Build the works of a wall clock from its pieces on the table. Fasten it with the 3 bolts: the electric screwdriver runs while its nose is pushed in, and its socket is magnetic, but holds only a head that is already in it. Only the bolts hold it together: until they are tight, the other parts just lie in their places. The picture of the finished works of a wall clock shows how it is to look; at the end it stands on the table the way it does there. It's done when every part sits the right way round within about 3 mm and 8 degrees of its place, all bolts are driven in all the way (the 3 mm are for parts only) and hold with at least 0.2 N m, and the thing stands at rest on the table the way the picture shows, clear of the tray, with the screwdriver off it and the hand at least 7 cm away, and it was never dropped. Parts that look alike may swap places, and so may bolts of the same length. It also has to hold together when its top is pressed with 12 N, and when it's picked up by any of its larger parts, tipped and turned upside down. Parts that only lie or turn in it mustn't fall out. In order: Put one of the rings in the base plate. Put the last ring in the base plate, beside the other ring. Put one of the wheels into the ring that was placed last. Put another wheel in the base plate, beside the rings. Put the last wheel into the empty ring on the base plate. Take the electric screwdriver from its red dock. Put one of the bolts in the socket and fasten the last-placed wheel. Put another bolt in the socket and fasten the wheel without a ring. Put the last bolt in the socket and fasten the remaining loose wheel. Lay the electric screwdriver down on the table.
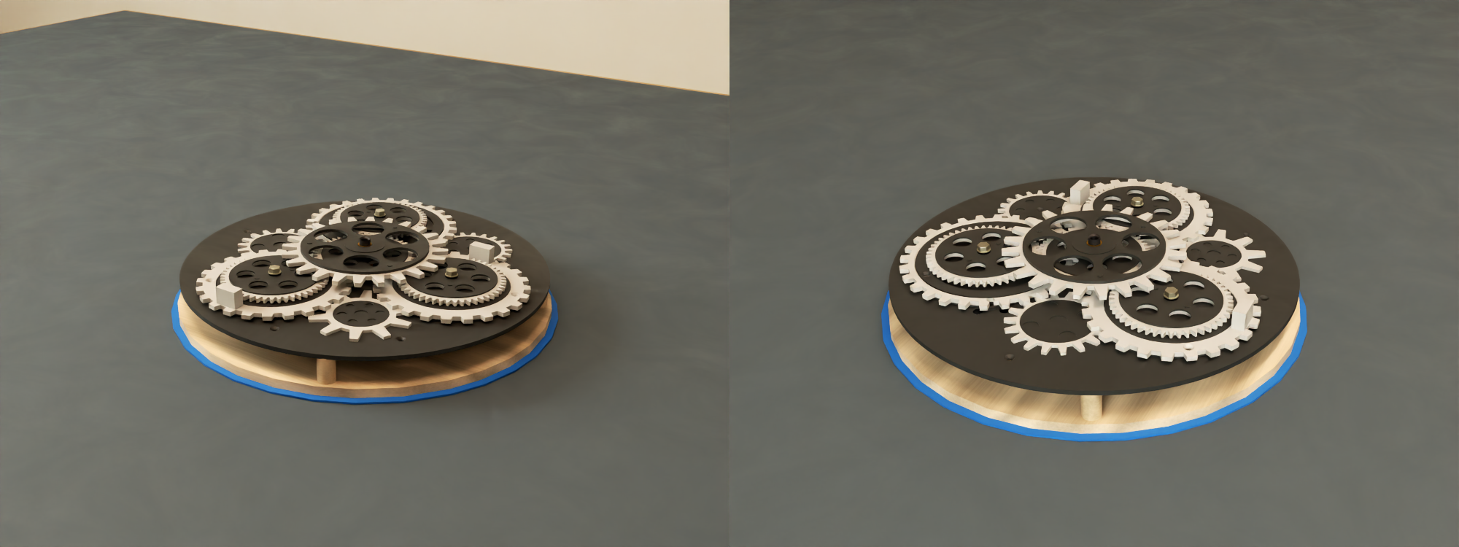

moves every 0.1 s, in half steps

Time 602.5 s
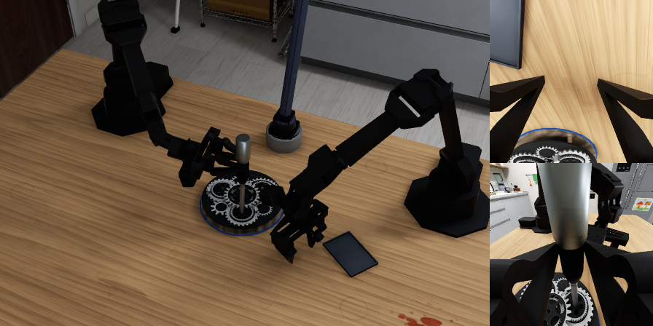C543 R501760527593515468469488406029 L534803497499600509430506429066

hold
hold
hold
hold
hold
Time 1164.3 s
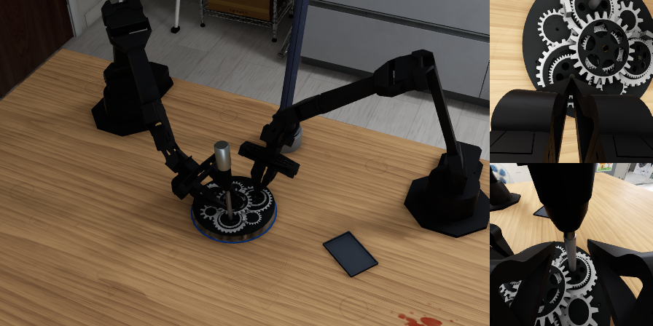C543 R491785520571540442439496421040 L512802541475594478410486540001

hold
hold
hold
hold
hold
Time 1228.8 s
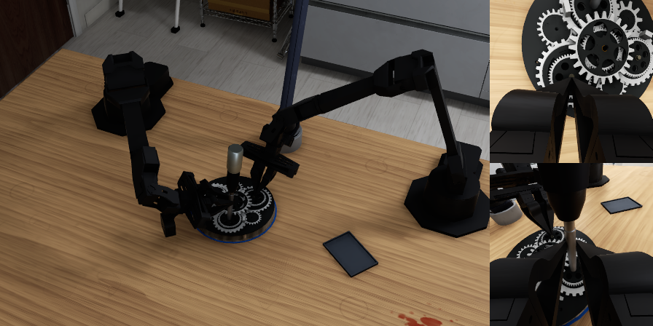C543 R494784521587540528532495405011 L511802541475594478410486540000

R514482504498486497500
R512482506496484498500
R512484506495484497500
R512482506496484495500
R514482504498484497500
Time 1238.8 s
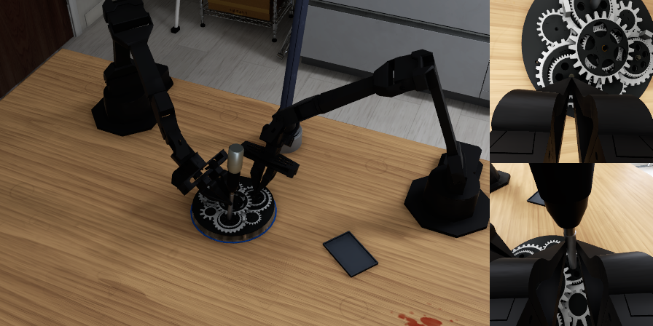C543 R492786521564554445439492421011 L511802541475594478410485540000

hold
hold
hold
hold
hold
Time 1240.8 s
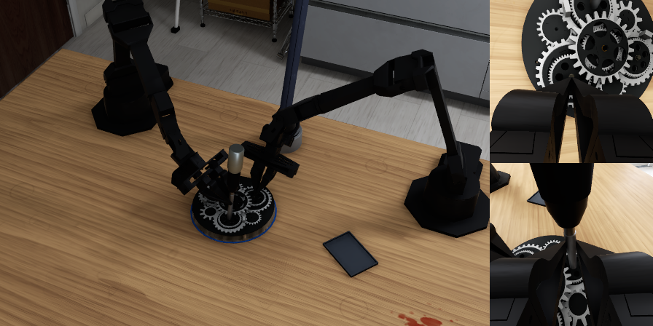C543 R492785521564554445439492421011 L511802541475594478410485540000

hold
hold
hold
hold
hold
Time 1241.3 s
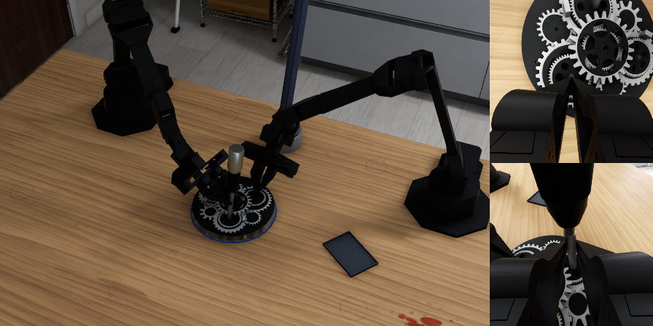C543 R492785521564554445439492421011 L511802541475594478410485540000

hold
hold
hold
hold
hold
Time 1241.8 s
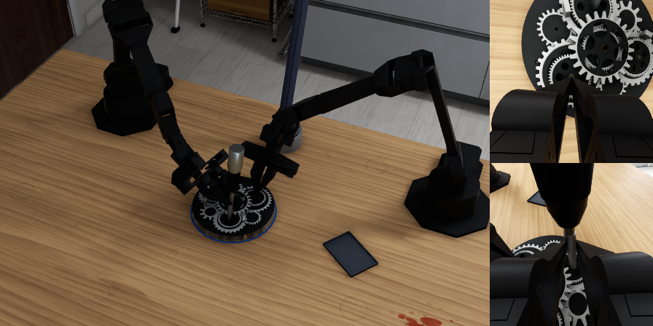C543 R492785521564554445439492421011 L511802541475594478410485540000

hold
hold
hold
hold
hold
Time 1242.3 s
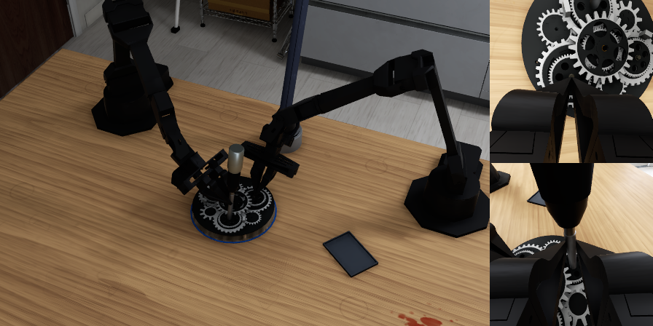C543 R492785521564554445439492421011 L511802541475594478410485540000

hold
hold
hold
hold
hold
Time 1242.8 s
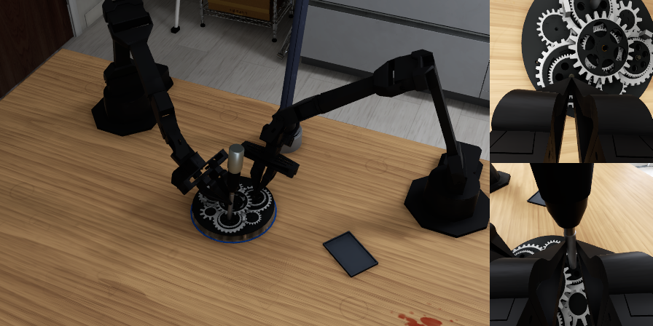C543 R492785521564554445439492421011 L511802541475594478410485540000

hold
hold
R504458499492500493500
hold
R502458499493500491500
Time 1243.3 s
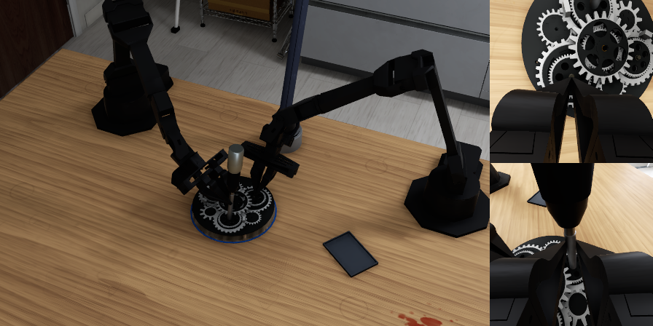C543 R492785521564554445439492421011 L511802541475594478410485540000

R502458499493500488500
R499458498493500488500
R499456498494500487500
R499456498494500487500
hold
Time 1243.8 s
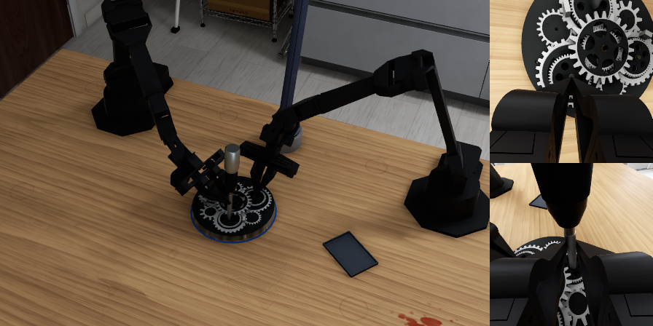C543 R491785521566551445439494421011 L511802541475594478410485540000

R500458497494500489500
hold
hold
hold
hold
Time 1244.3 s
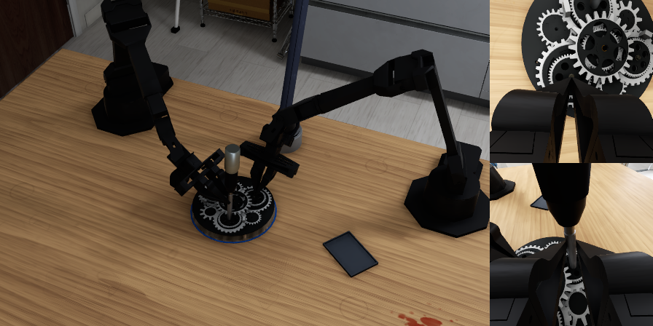C543 R491785521567550445439495421011 L511802541475594478410485540000

hold
R503460498494502492500
hold
hold
hold
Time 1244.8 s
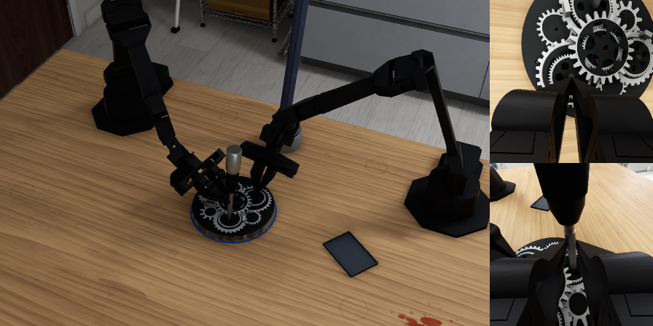C543 R491785521567550445439495421011 L511802541475594478410485540000

hold
hold
hold
hold
hold
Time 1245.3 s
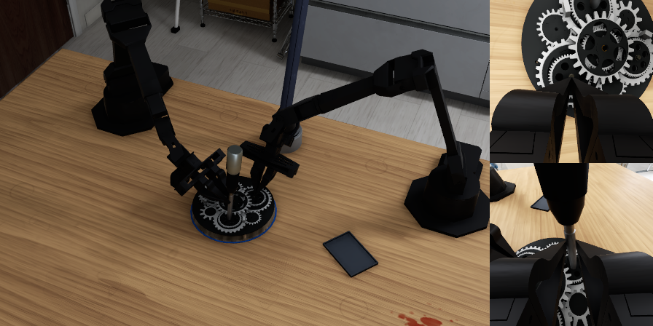C543 R491785521567549445439495421011 L511802541475594478410485540000

hold
hold
hold
hold
hold
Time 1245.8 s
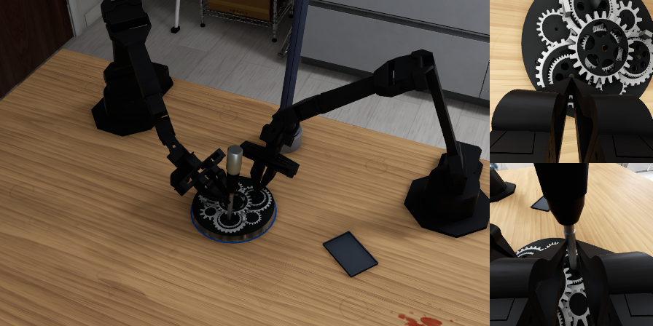C543 R491785521567549445439495421011 L511802541475594478410485540000

hold
hold
hold
hold
hold
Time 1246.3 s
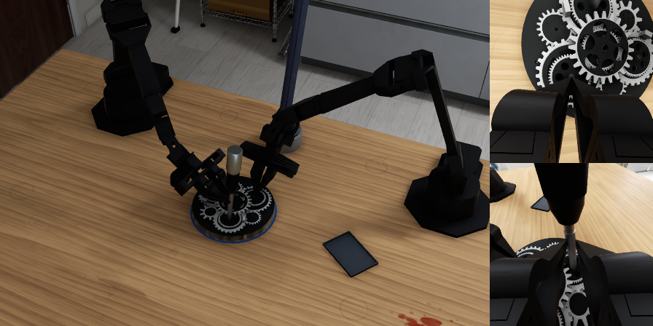C543 R491785521567549445439495421011 L511802541475594478410485540000

hold
hold
hold
hold
hold
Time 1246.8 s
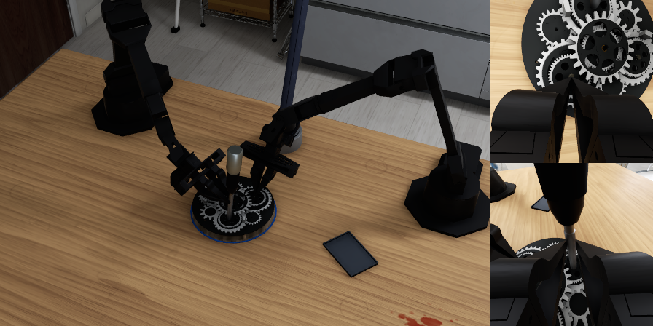C543 R491784521567549445439495421011 L511802541475594478410485540000

hold
hold
hold
hold
hold
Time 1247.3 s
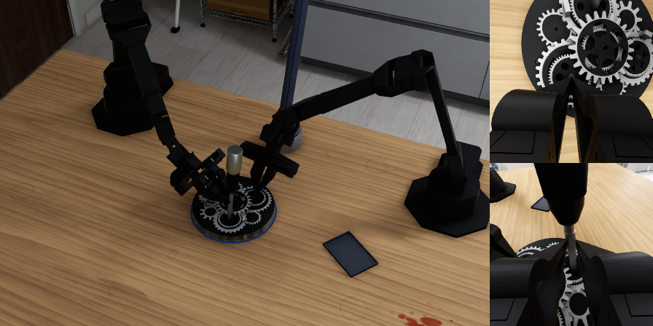C543 R491784521567549445439495421011 L511802541475594478410485540000

hold
hold
hold
hold
hold
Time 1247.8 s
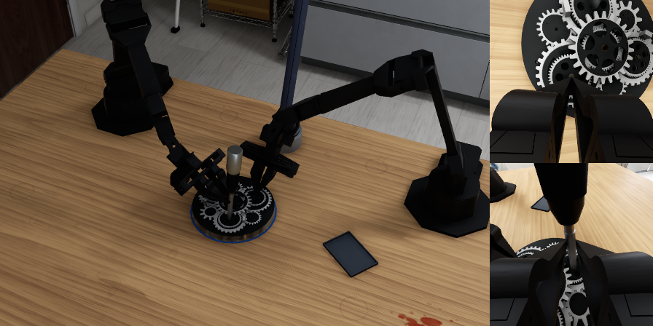C543 R491784521567549445439495421011 L511802541475594478410485540000

hold
hold
hold
hold
hold
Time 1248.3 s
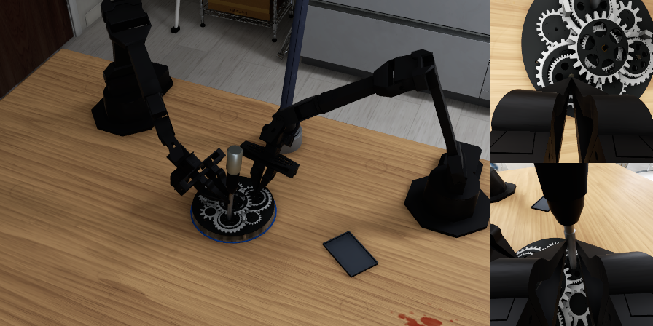C543 R491784521567549445439495421011 L511802541475594478410485540000

hold
hold
hold
hold
hold
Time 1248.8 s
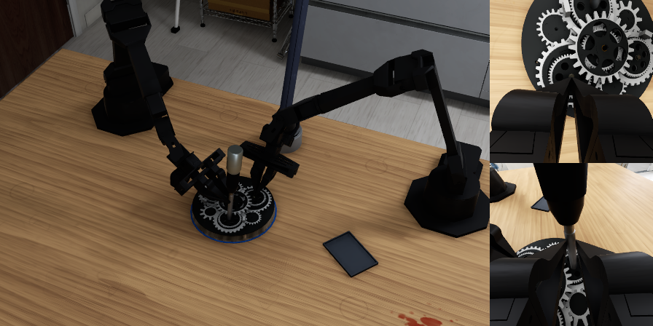C543 R491784521567549445439495421011 L511802541475594478410485540000

hold
hold
hold
hold
hold
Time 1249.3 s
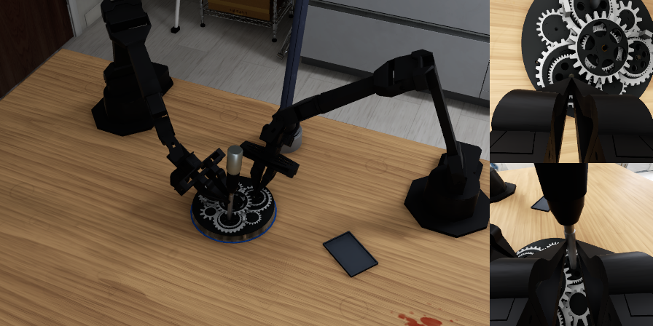C543 R491784521567549445439495421011 L511802541475594478410485540000

hold
hold
hold
hold
hold
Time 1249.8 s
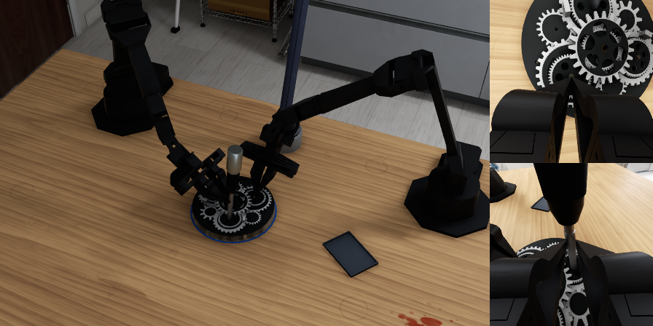C543 R491784521567549445439495421011 L511802541475594478410485540000

hold
hold
hold
hold
hold
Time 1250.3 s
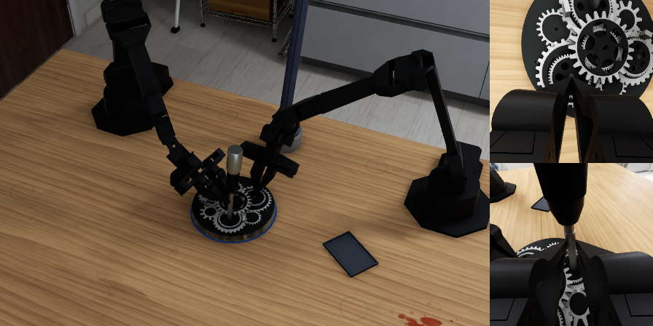C543 R491784521567549445439495421011 L511802541475594478410485540000

hold
hold
hold
hold
hold
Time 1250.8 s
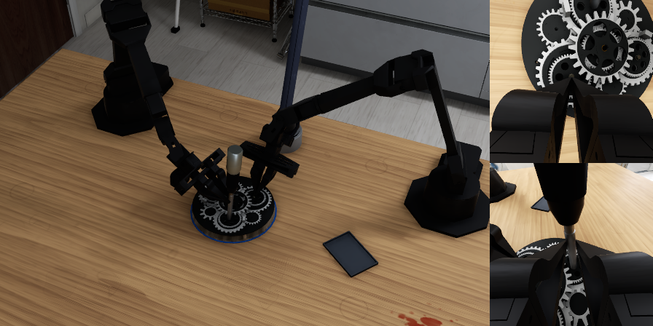C543 R491784521567549445439495421011 L511802541475594478410485540000

hold
hold
hold
hold
hold
